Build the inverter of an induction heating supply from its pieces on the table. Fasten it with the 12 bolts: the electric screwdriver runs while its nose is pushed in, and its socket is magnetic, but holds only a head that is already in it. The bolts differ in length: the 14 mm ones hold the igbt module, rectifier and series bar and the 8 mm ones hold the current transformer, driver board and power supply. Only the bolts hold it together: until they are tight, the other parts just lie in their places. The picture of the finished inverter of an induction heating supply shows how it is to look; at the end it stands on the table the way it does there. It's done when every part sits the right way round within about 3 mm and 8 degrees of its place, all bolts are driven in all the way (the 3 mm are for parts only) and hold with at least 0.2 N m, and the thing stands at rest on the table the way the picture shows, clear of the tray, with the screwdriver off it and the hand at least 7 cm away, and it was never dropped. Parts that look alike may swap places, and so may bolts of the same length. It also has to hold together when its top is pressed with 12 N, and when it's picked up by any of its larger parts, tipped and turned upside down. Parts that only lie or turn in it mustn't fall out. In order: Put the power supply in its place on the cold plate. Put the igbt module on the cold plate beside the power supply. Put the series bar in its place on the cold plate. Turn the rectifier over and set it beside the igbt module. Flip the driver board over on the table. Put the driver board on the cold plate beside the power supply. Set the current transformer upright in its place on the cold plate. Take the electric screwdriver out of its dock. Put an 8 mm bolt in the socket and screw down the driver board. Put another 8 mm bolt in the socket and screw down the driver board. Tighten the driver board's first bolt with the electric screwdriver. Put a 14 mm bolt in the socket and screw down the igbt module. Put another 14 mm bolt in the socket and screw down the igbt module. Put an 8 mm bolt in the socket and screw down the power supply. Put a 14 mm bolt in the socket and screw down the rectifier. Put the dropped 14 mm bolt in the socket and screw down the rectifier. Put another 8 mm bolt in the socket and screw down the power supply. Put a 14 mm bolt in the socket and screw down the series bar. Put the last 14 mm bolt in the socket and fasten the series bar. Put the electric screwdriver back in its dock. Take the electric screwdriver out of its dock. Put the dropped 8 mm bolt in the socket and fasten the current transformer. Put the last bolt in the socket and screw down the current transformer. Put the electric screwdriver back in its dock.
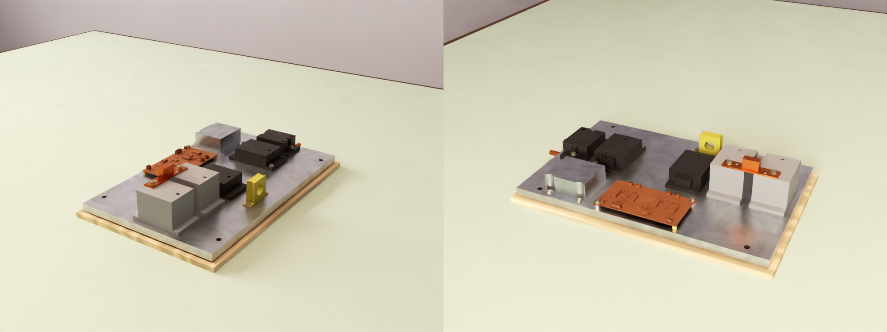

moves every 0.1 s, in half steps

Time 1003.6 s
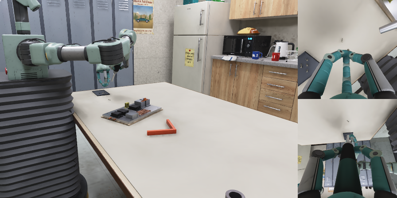C516 R453546582466569563409459496026t500478645i522512646m488509645e461518476 L427581615514594470546467417000t500504645i505500645m497495646e361530672

R509494484507518525500 L468490507510410534500
R509492484507516525500 L468488507513410531500
R506494485507516522500 L469490505514410529500
R505494486506514519500 L469492505514408525500
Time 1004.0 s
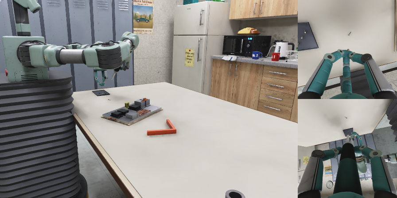C516 R455545579463562569415447503026t500478645i522512646m488509645e460522471 L423580617509598482584483449000t500504645i505500645m497495646e363528671

R504494488505512518500 L469492505517410521500
R505494489504510515500 L469492505516412519500
R503494492504508512500 L472492505516420516500
R502496494504506512500 L478492504514432512500
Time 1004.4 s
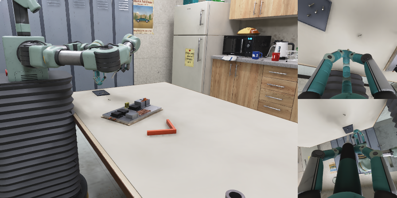C516 R456545578462557573421439506026t500478645i522512646m488509645e459524468 L418579618503600494600496493000t500504645i505500645m497495646e366526670

R499494494 L482494505511448508500
R501496496501504506500 L486494502508464506500
R500496497500502503500 L489496502505478503500
hold
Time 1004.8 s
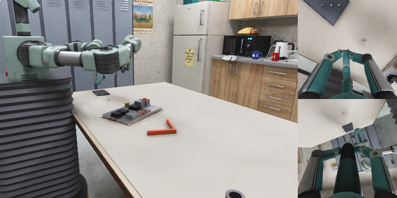C516 R456545577461555574424436507026t500478645i522512646m488509645e459525467 L416579619500600500598500518000t500504645i505500645m497495646e367525669

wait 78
Ri463477472
hold
hold
hold
hold
hold
hold
hold
hold
hold
hold
hold
hold
hold
hold
hold
hold
hold
Lt500473479i466517467m533522465
L498500506500492500500t500475482i468515471m531521470
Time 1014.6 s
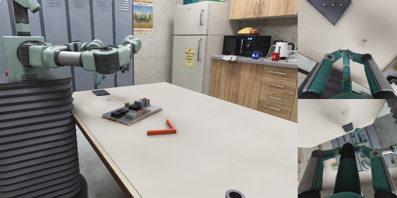C516 R457545577461554574424436507026t500478645i522512646m488509645e459525467 L415579619500600500598500519000t500504645i505500645m497495646e367525669

L497504515500482500500t500477484i470514474m529520473
L493510531500462500500t500478485i471514476m528519474
L489518546500444500500i472513477m527519475
L487522560500426500500t500479486i473513478m526518476
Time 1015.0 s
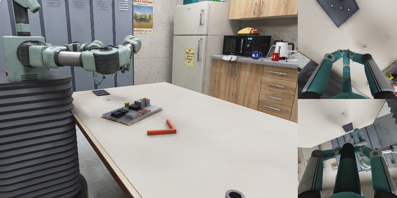C516 R457545577461554574424436507026t500478645i522512646m488509645e459525467 L415580622500600500594500535000t500504645i505500645m496495646e364527671

L486528568500416500500m526518477
L487528574501410498500t500480487i474512479m525518478
L486530576501408498500
L487530574501410498500
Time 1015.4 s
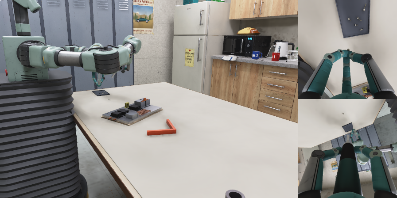C516 R457545577461554574424436507026t500478645i522512646m488509645e459525467 L413586635500600500562500578000t500504645i505500645m496495646e356532674

L487532571500412500500i474512480
L488536562500424500500
L492540550502438501500
L494546533503460500500m525517479
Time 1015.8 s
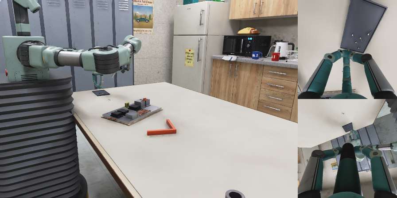C516 R456545577461554574424436507026t500478645i522512646m488509645e459525467 L412592645500600500526500597000t500504646i505500645m496495646e350538676

L495550518501478498500
L495548507
L498542503i475512480
L498532499
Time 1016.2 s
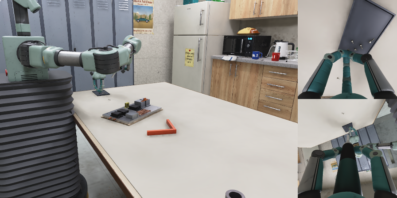C516 R456545577461554574424436507026t500478645i522512646m488509645e459525467 L411599646500600500520500598000t500504646i505500645m496495646e347543676

L498524499500500500500
L498516499
L498510499t500481487
Lt500485491i479509485m520515484
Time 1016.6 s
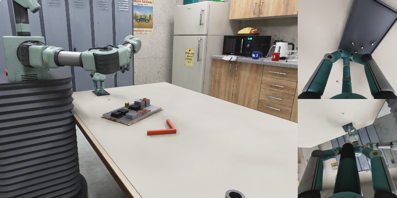C516 R456545577461554574424436507026t500478645i522512646m488509645e459525467 L412603646500600500520500598000t500504646i505500645m496495646e347545676

Lt500496496i491502494m507507493
Lt500505500i503496500m496501499
Lt500507501i505494501m494499500
hold
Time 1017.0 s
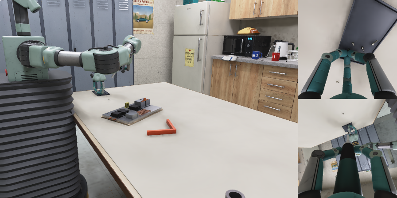C516 R456545577461554574424436507026t500478645i522512646m488509645e459525467 L412603646500600500520500598004t500510646i509496646m492495646e347545676

hold
hold
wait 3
L497494500
L497492500
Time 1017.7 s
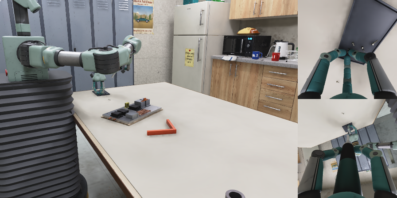C516 R456545577461554574424436507026t500478645i522512646m488509645e459525467 L411603646500600500520500598008t500512647i511494646m490494647e347545676

L498484499
L498478499t500503500i502499500m498499500
L498470499t500511500i509495500m490495500
L498466499i509495500
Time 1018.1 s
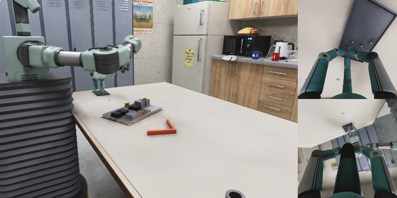C516 R456545577461554574424436507026t500478645i522512646m488509645e459525467 L412600646500600500520500598019t500519647i515491646m485491646e347544676

L498466499m493496500
L498472499
L498480499
hold
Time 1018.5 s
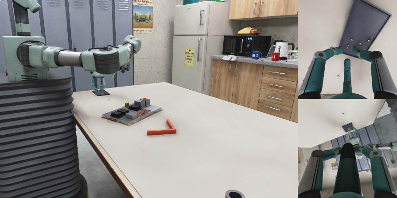C516 R456545577461554574424436507026t500478645i522512646m488509645e459525467 L412596646500600500520500598029t500523647i520489647m480489646e348541676

hold
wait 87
Lt500494500i495503500m505503500
Rt501530482 L497500500500504500500t500493500
Rt501530482 L498502499500510500500t500493497i491505496m509505496
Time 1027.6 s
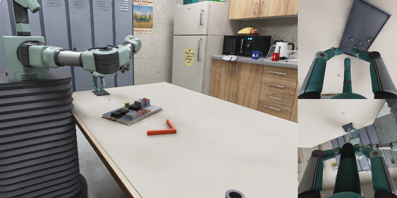C516 R456545577461554574424436507026t500478645i522512646m488509645e459525467 L412596646500600500520500598025t500520647i518490647m482490647e348541676

L498504499500516500500t500486493i482510490m518510490
L500504500500520500500t500480489i475514483m525514483
L500506500500520500500t500484492i481511487m519511487
L500506500500520500500t500489494i485508490m515508490
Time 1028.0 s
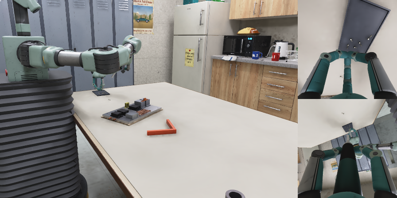C516 R456545577461554574424436507026t500478645i522512646m488509645e459525467 L412597646500600500529500596000t500507642i505497641m495497640e348541676

L498506499500518500500i485508490
L500504497500516500500t500489494i484508490m515508490
Rt501530482 Lm516508489
Rt501530482 Lt500488493i484509489
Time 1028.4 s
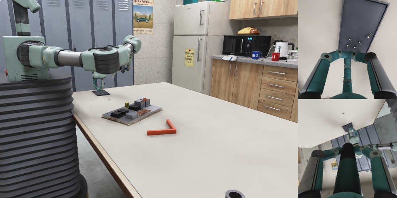C516 R456545577461554574424436507026t500478645i522512646m488509645e459525467 L412598646500600500538500593000t500508642i505498642m494498641e348541676

Rt501530482 Lm516509489
Rt501530482 Li483509488
Rt501530482
Rt501530482 Lt500487493m517509488
Rt501530482
Rt501530482
Rt501530482
Rt501530482 Lt500486492
Rt501530482
Rt501530482 Li482509487m518509487
Rt501530482 Lm518509488
Rt501530482 Lt500487492i483509488m517509488
Rt501530482 Lm517509488
Rt501530482 Lt500488493i484509489m516509489
Rt501530482 Lm515508489
Rt501530482 Lt500489494i485508490m515508490
Rt501530482
Rt501530482 Lm514508490
Rt501530482 Lt500490494i486507491m514507491
Rt501530482 Lt500490495i487507492m513507492
Rt501530482 Lt500491495i488506493m512506493
Rt501530482 Li489506493m511506493
Rt501530482 Lt500504502i505497503m495497503
Rt501530482
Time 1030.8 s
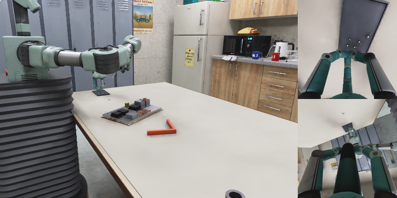C516 R456545577461554574424436507026t500478645i522512646m488509645e459525467 L412598646500600500538500592000t500508644i506497643m494497643e348541676

Rt501530482 Li504497503m496497503
Rt501530482 Lt500502501
Rt501530482
Rt501530482 L497500500500502500500
Rt501530482 L497506500500506500500
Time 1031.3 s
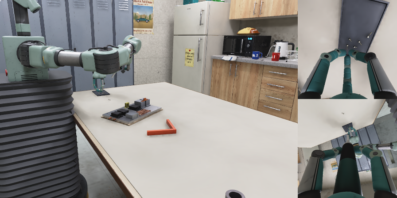C516 R456545577461554574424436507026t500478645i522512646m488509645e459525467 L412598646500600500538500592008t500512646i510494647m490494647e348541676

Rt501530482 L496514499500508500500
Rt501530482 L496522499500508500500
Rt501530482 L496524499
Rt501530482 L496522499
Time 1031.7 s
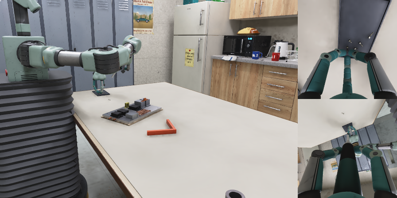C516 R456545577461554574424436507026t500478645i522512646m488509645e459525467 L412601646500600500542500591008t500512646i510494647m490494647e348542676

Rt501530482 L498516499
Rt501530482
Rt501530482 L498504499
Rt501530482
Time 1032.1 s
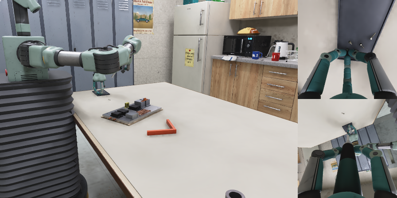C516 R456545577461554574424436507026t500478645i522512646m488509645e459525467 L412603646500600500542500591008t500512646i510494647m490494646e348543676

Rt501530482
Rt501530482
Rt501530482
Rt501530482
Rt501530482
Rt501530482
Rt501530482
Rt501530482 Lt500495500i496502500m504502500
Rt501530482
Rt501530482 Lt500495500i496502500m504502500
Rt501530482 Lt500495500i496502500m504503500
